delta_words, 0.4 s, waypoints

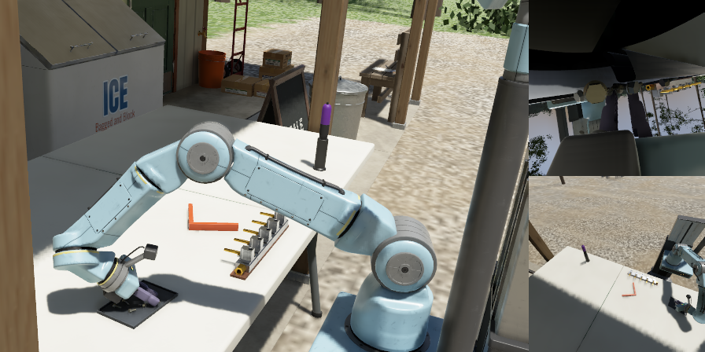R -174 701 1060, 73 64 24, -31 0 95, 14. Base. Camera 720, 3 36 93, 100 -9 0

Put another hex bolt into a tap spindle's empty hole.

R down 2 close 14 B500500500
